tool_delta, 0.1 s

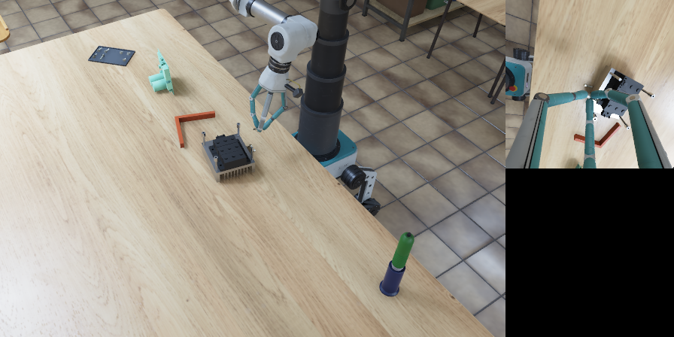R 36 1033 1168, -21 97 -8, -92 -22 -32, 6, tips 0 -11 198, 8 4 198, -7 4 198. Base. Camera 1141, 1 72 69, 100 -1 0

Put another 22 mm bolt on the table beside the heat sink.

R512486530500501495494t500503499i498498499m503499499 B500500500
